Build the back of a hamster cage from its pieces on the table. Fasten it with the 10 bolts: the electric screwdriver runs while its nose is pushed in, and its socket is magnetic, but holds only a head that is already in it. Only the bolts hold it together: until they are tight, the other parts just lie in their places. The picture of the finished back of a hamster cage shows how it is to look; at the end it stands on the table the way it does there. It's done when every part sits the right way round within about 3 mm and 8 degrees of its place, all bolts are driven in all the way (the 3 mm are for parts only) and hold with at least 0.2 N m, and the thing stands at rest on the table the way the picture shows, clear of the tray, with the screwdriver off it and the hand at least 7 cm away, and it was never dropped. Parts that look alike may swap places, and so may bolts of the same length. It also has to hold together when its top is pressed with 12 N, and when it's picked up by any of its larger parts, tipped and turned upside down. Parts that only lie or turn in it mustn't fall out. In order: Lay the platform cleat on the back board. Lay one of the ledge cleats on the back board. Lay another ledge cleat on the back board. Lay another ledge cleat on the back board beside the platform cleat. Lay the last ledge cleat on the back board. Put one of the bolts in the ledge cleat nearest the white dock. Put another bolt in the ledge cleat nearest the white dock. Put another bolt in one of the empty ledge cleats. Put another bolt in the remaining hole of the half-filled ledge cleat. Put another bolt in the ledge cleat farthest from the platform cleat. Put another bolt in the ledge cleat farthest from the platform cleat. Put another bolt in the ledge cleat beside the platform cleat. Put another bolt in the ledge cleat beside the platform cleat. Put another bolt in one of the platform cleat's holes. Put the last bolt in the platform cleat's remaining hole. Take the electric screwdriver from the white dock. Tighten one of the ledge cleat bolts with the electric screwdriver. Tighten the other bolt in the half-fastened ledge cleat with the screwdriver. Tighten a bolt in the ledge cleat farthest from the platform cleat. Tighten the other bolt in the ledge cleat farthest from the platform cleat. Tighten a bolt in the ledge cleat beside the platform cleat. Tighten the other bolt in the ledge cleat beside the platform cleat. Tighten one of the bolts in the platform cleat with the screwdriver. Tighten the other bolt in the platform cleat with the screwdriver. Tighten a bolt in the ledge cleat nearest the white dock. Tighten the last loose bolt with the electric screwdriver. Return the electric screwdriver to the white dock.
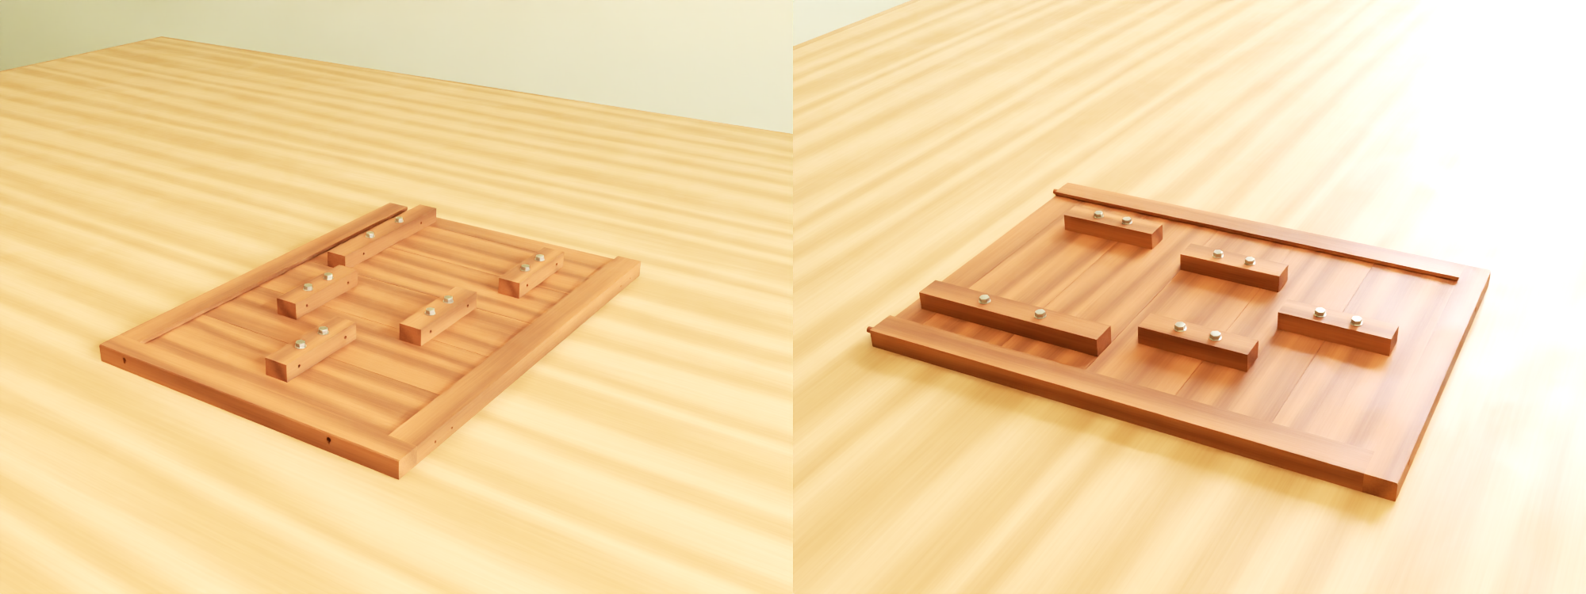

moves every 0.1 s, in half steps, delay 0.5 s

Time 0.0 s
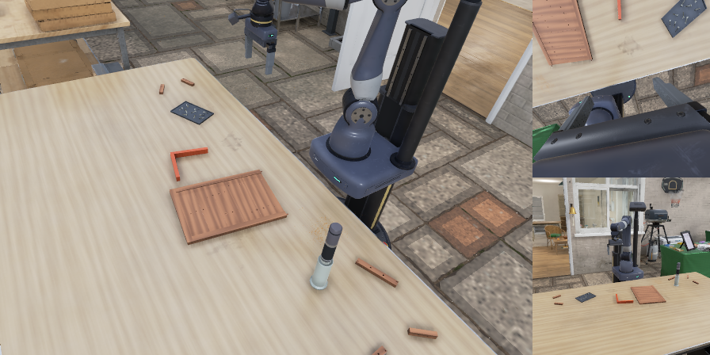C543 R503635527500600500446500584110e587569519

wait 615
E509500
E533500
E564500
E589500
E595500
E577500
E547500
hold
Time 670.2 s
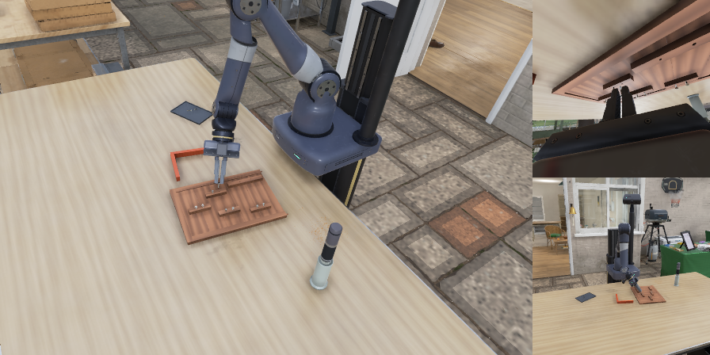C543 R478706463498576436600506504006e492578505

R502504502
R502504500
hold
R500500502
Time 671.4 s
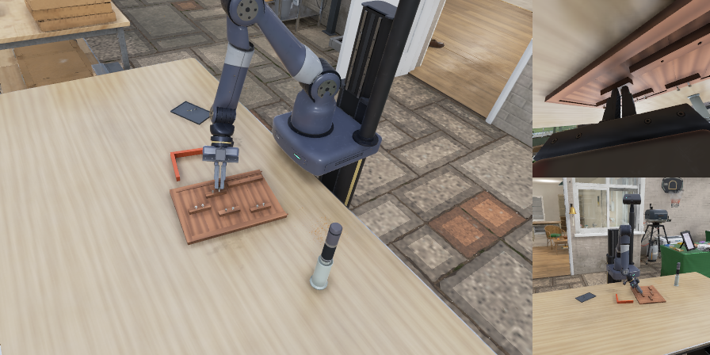C543 R479709462501577436600502504006e490581503

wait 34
R500498500500500500515
R500498500500500500506
hold
hold
hold
hold
hold
hold
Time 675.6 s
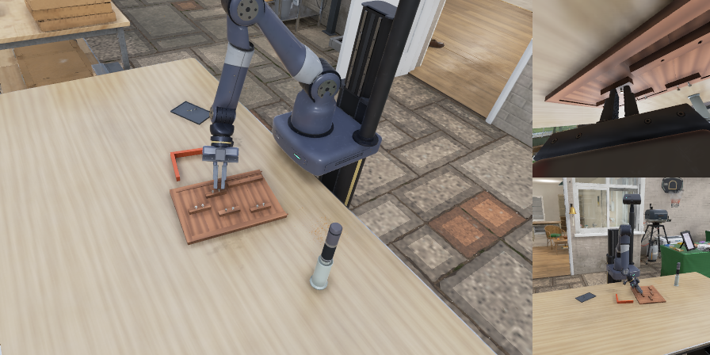C543 R479709461501577436600502504012e490580503

hold
hold
hold
hold
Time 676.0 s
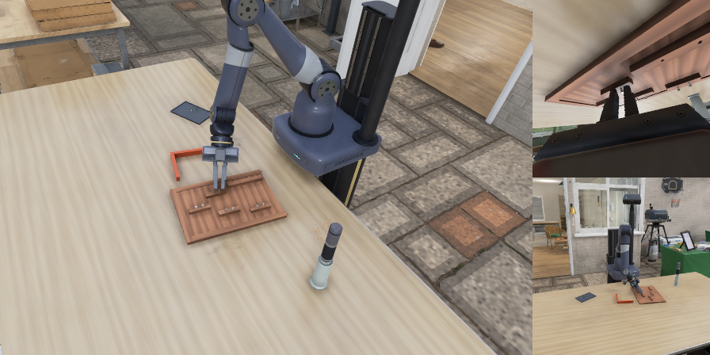C543 R479709461501577436600502504012e490580503

hold
hold
hold
hold
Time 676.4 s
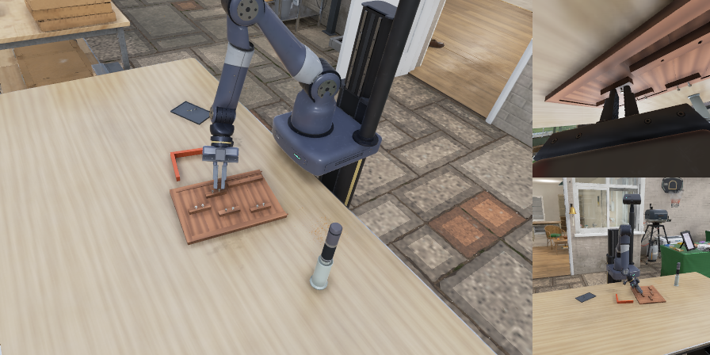C543 R479709461501577436600502504012e490580503

hold
hold
hold
hold
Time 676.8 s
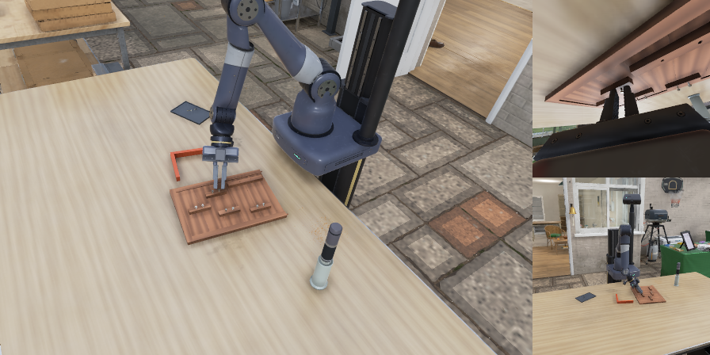C543 R479709461501577436600502504012e490580503

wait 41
R502496500
R502494502
R499486506500500498500
R498478512500502498500
R495474526503508496500
R490472543503514492500
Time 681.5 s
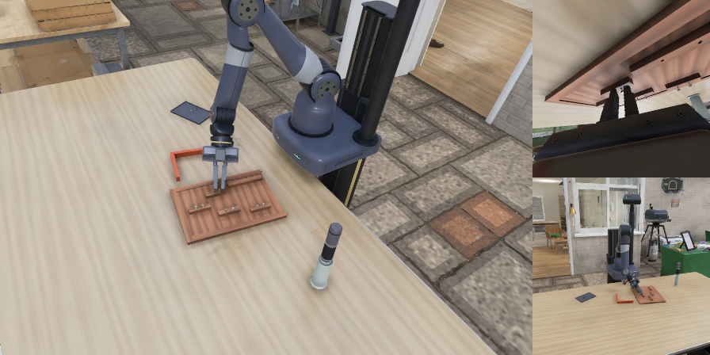C543 R479709461501577436600502504012e491580503

R483474564506520487500
R479478582506524485500
R475482594508528485500
R474484602510532485500
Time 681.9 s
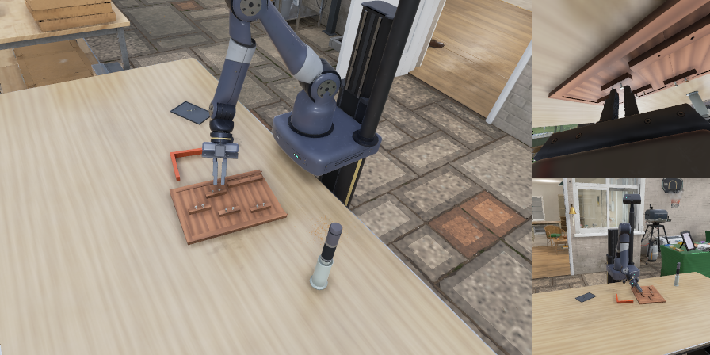C543 R478706463501577436600501503012e492578505

R474486605512532485500
R472486607512532485500
R472488605514532488500
R474490605515530490500
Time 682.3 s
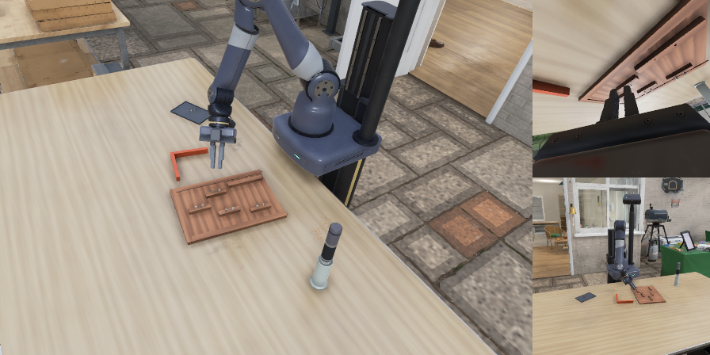C543 R474700481498580440598490484012e497571518

R474494605515530490500
R474498603516528488500
R475504600516526488500
R475510596516526488500
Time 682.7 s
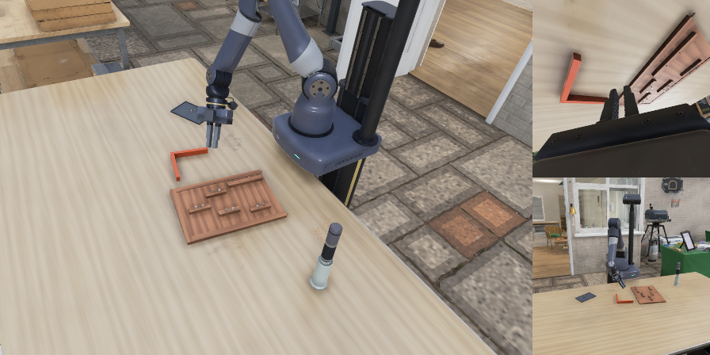C543 R468697501494584447591483463012e500569528

R475516594518524488500
R477520594518524488500
R478520592518522488500
R477520594520522489500
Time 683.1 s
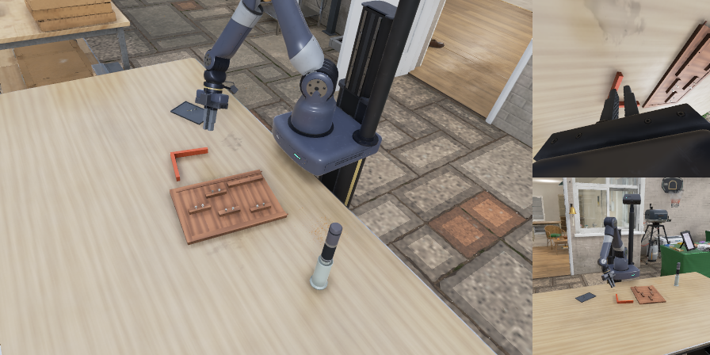C543 R463696523491590458579481442012e504567537

R477522594519522490500
R480520590519522490500
R480520590521522491500
R478518588521520493500
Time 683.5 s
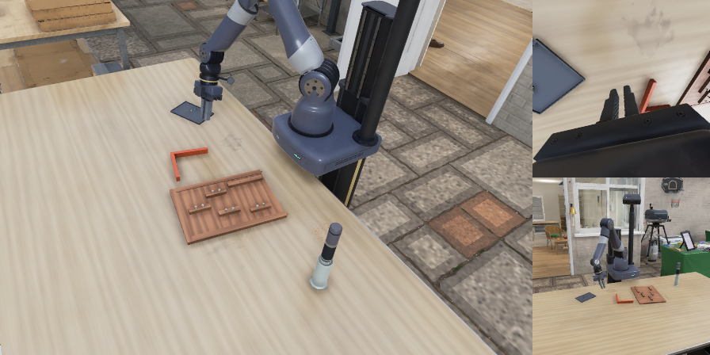C543 R458700544492595470566482427012e502570545

R482516576519518494500
R486514563517514496500
R488510545512510498500
R492506529508506499500
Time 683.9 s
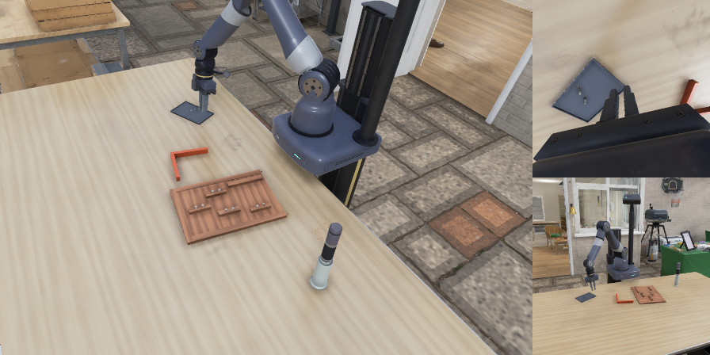C543 R454704564497599484551488415012e498575552

R496502514
hold
hold
hold
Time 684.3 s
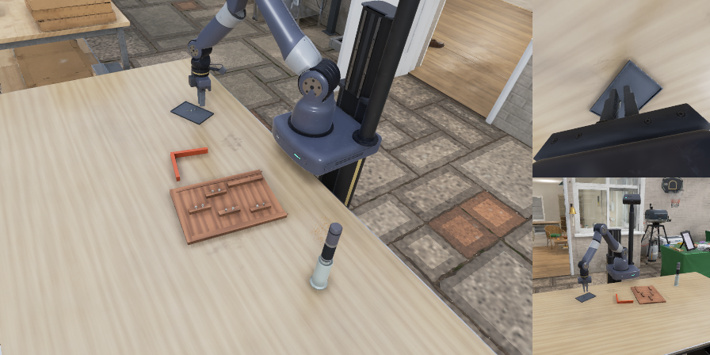C543 R450707579500600497540498408012e495580557

hold
hold
hold
hold
hold
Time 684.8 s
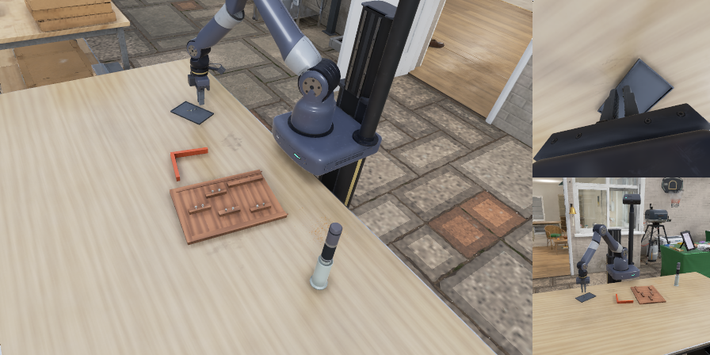C543 R449708582500600500538500408012e494582558

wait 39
R500500498501500494500
R498502498502500486500
R495504495503498480500
R493506495505498474500
R493506495508498469500
R492506497512500467500
R492506499514500468500
R492506499516500468500
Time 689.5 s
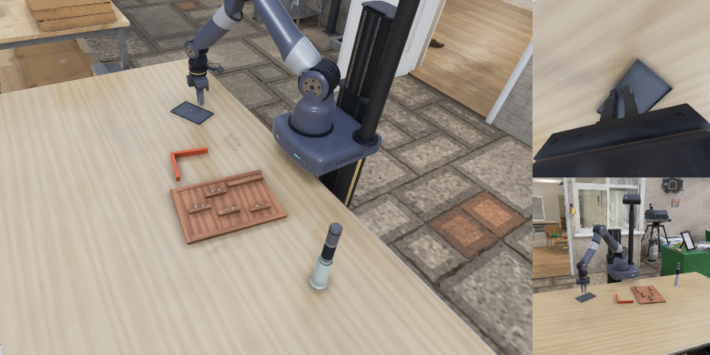C543 R449708582505600500539498408012e492583557

R494504499520500468500
R494506497520500468500
R496508497518500468500
R498510500516502472500
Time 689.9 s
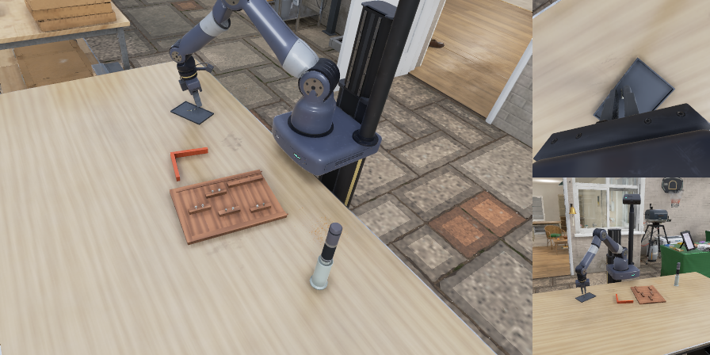C543 R447710581526596506539495408012e485591555

R500510500511502479500
R500508500506500487500
R502506498
hold
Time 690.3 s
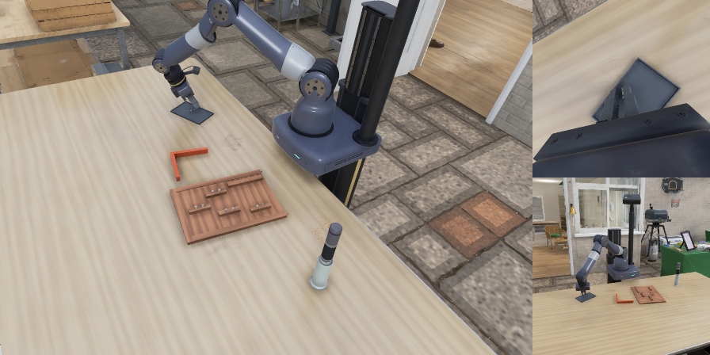C543 R445711581551584519538499407012e474606550

hold
R502500500500500500488
hold
hold
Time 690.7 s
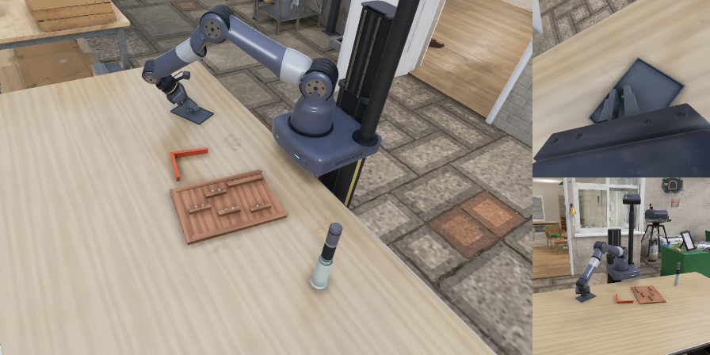C543 R445713581562575524537500407012e470614549

hold
hold
hold
hold
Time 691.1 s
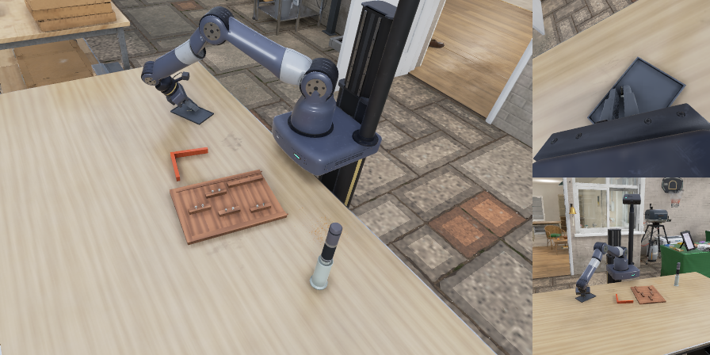C543 R445714581562574525537500407008e470615548

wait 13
R502496500
R504490499
R507480491494496499500
R511474479486490496500
R519470464476482495500
R527466449467474494500
R533466434457466492500
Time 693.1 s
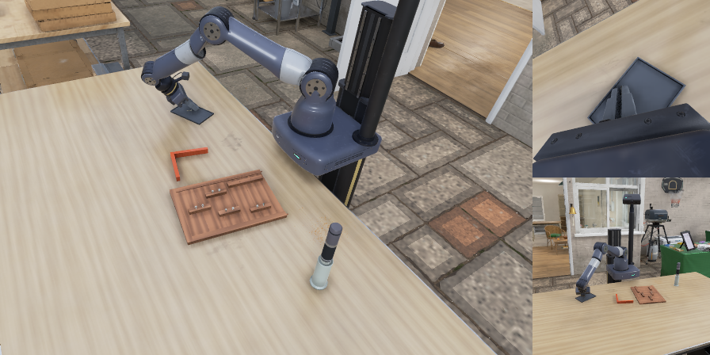C543 R445713581562574525537500407006e470615548

R539468418447460491500
R544468411443456492500
R547468407442452496500
R549468408442452498500
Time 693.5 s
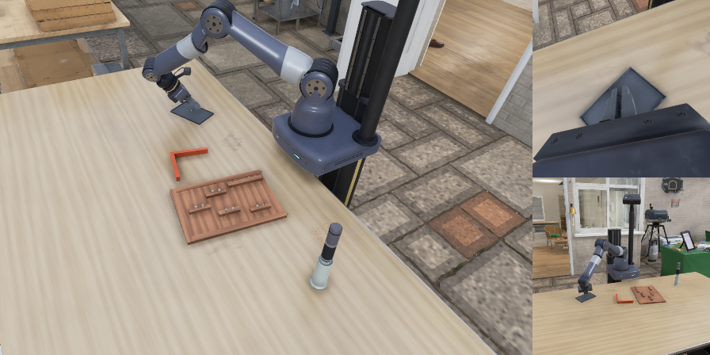C543 R448708575562576521546487412006e472608547

R549468408441452500500
R547470407443452503500
R547474405445452503500
R547482407447450503500
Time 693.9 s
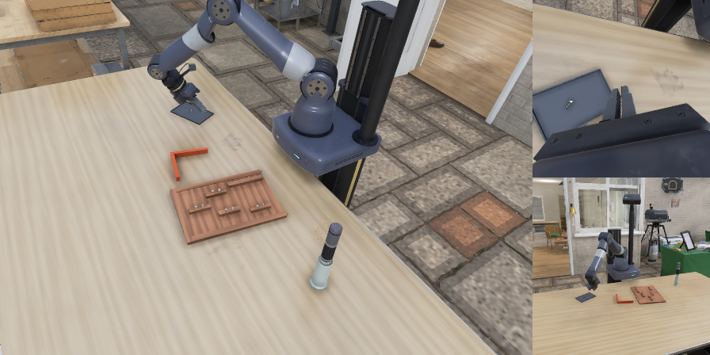C543 R456701557561579511568455442006e477595541

R547490407447450503500
R549498408447450503500
R546506411449452503500
R546510411449450503500
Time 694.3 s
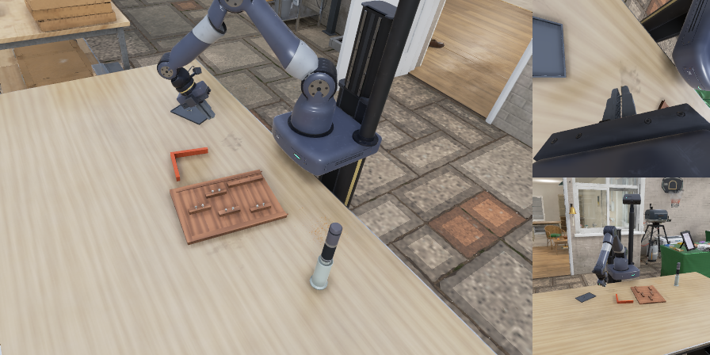C543 R466695537558581499581442493006e485583533

R548512410449450503500
R546514409451450504500
R544514411453450506500
R544516415453452506500
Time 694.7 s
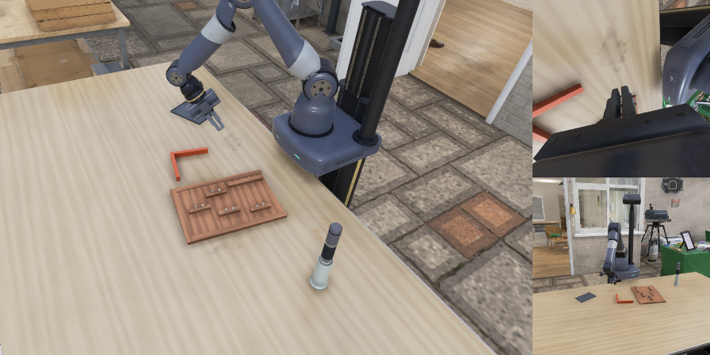C543 R478694515558580489573454550006e491576523

R543518421457454506500
R535522432463460507500
R529524447471470506500
R519524466479480503500
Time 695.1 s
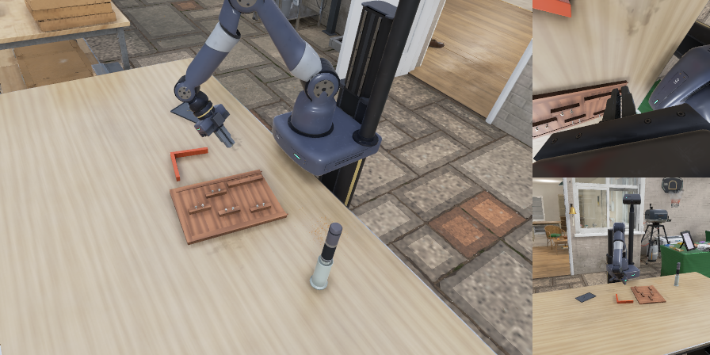C543 R487696498561577484551477583006e491577516

R511520479488486502500
R505516491
R502512500
hold
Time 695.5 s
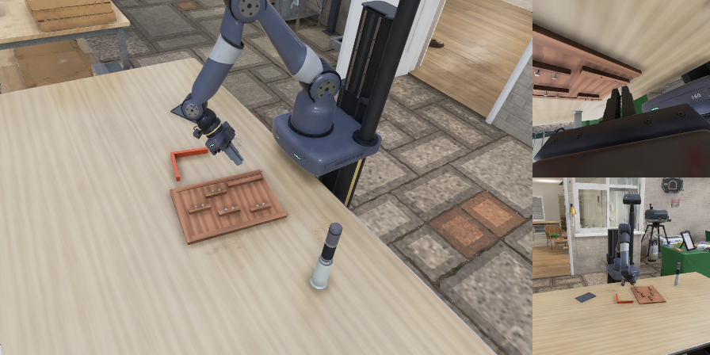C543 R496701481563575481520508598006e491580503

hold
hold
hold
hold
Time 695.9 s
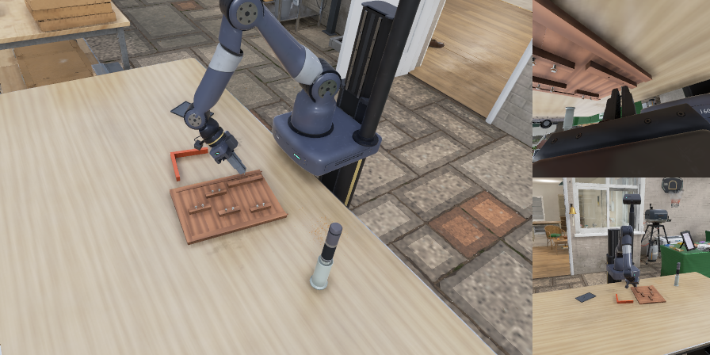C543 R497705478564575481513514598006e490582500

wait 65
R504500501
R508502499
R514502498
R521504497
R523506495
R519508496
R512508500
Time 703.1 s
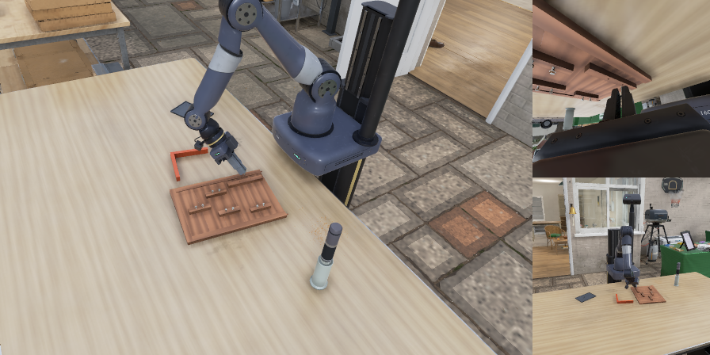C543 R497705478564575481514514598006e489583500

R504508501
R502506500
R500506500
hold
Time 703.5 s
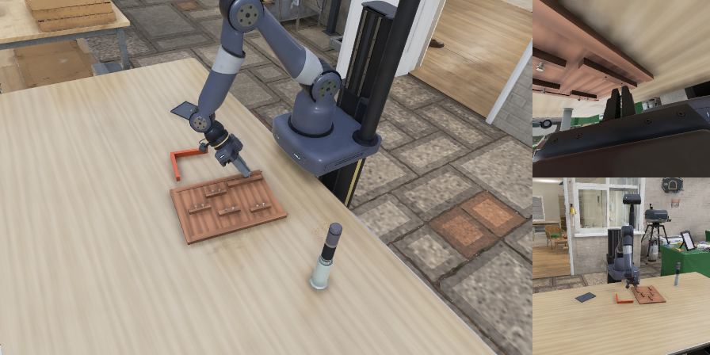C543 R502707477564575481514514598006e490583499

R500504502
R502504502
hold
R500500500
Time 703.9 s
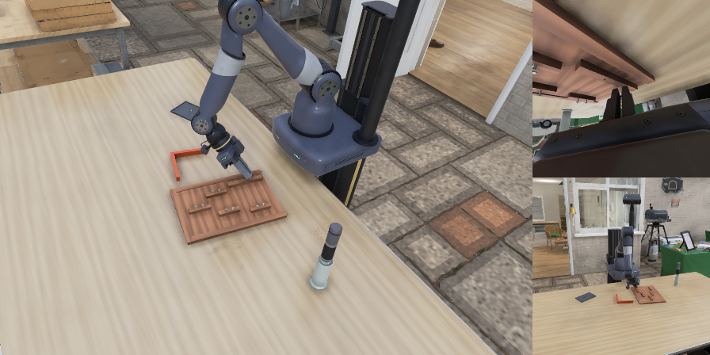C543 R502708477564575481514514598006e489584498

R500500500
hold
hold
hold
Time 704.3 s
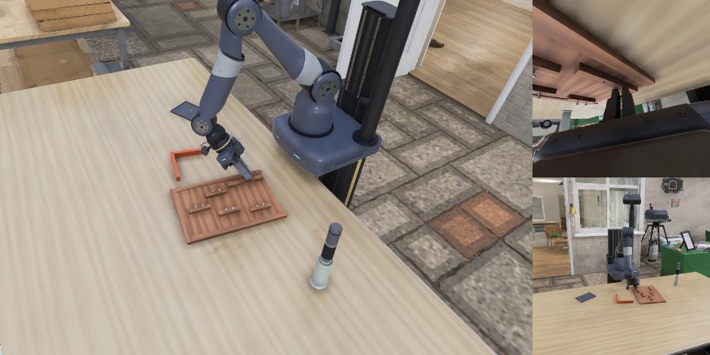C543 R502709477564575481514514598006e489585498

hold
hold
hold
hold
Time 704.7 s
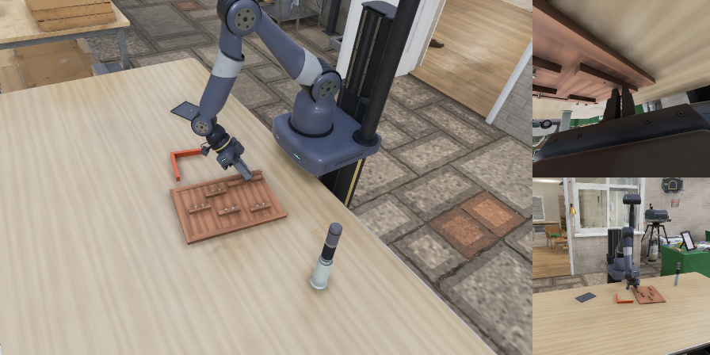C543 R502709477564575481514514598006e488585498

hold
hold
hold
hold
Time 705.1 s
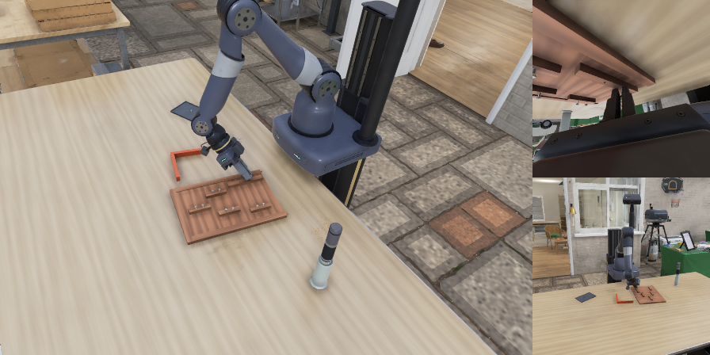C543 R502709477564575481514514598006e488585498

hold
hold
hold
hold
hold
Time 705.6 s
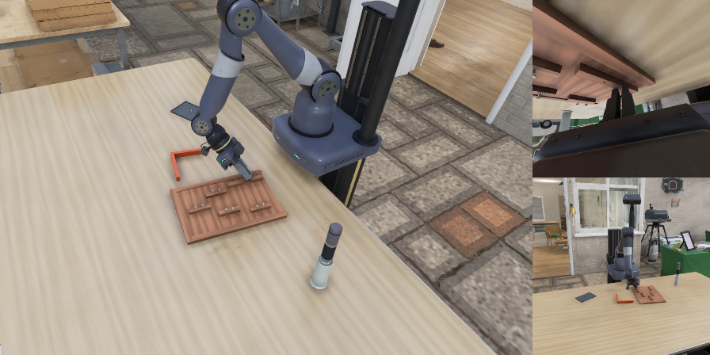C543 R502709477564575481514514598006e488585498

hold
hold
hold
hold
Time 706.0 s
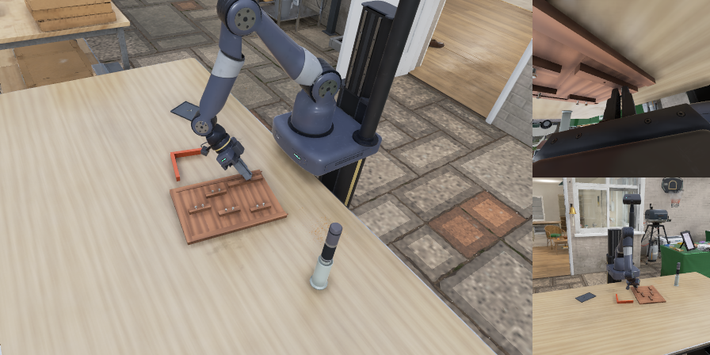C543 R502709477564575481514514598006e488585498

hold
hold
hold
hold
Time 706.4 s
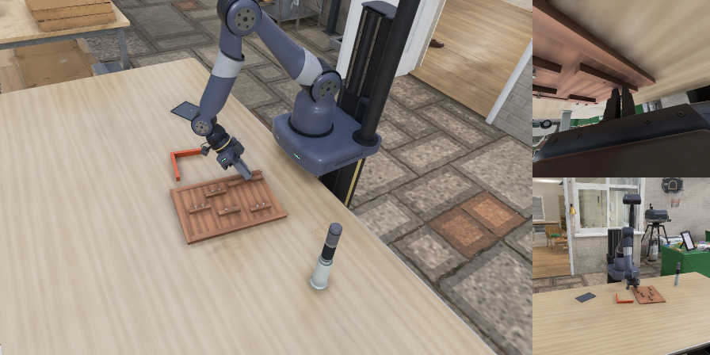C543 R502709477564575481514514598006e488585498

hold
hold
hold
hold
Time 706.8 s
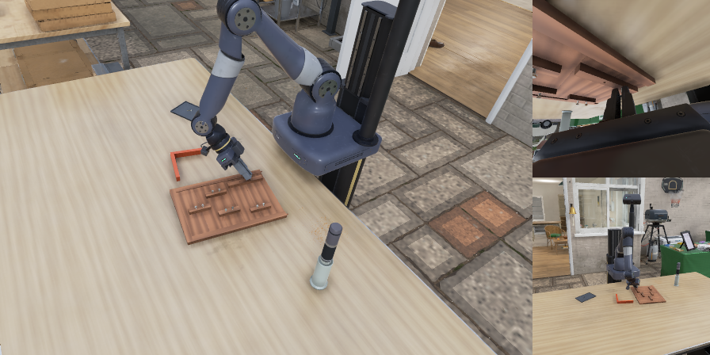C543 R502709477564575481514514598006e488585498

hold
hold
hold
hold
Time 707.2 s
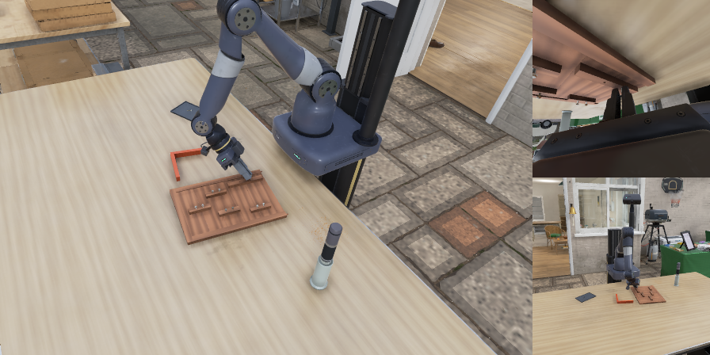C543 R502709477564575481514514598006e488585498

hold
hold
hold
hold
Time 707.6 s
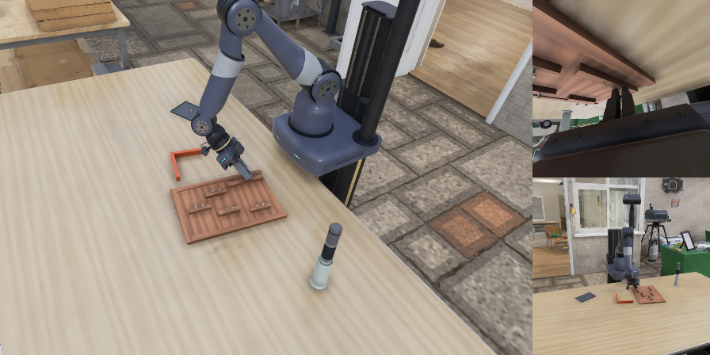C543 R502709477564575481514514598006e488585498

hold
hold
hold
R502500502500500500514
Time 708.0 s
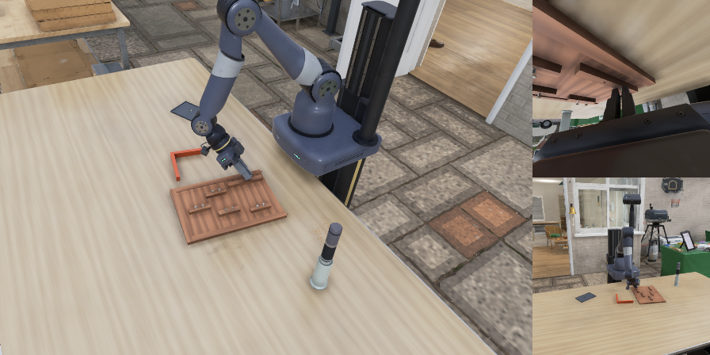C543 R502709477564575481514514598006e488585498

R502500502500500500507
hold
R500498500
hold
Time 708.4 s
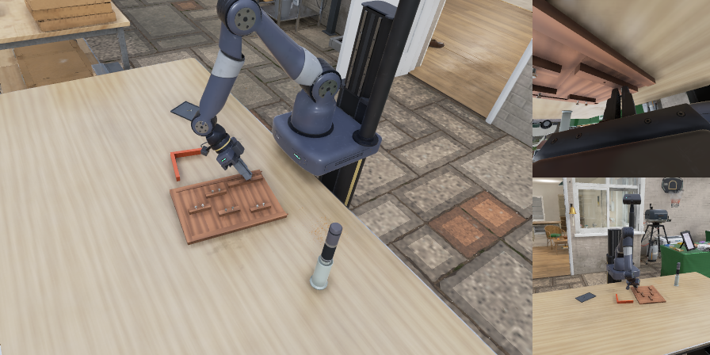C543 R502709477564575481514514598006e488585498

hold
hold
hold
hold
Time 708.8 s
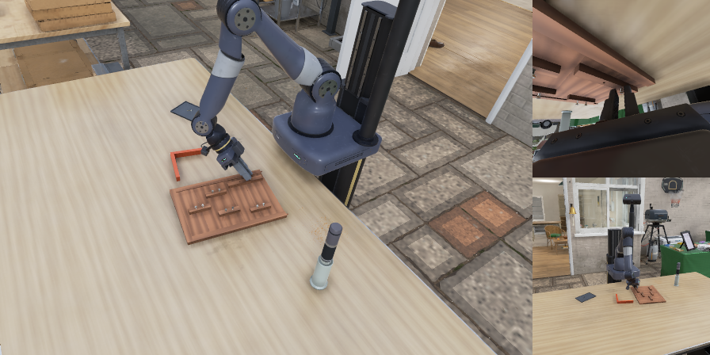C543 R502709477564575481514514598013e488585498

hold
hold
hold
hold
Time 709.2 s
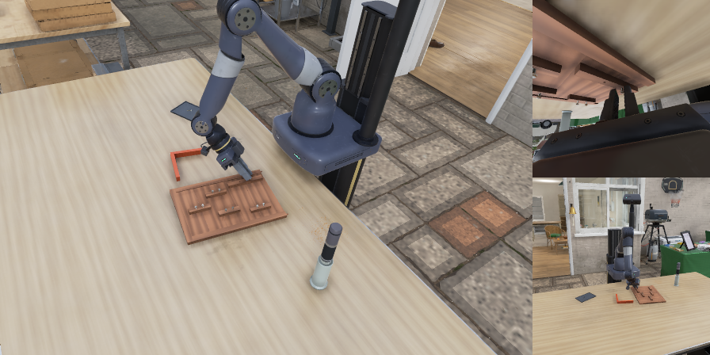C543 R502709477564575481514514598013e488585498

hold
hold
hold
hold
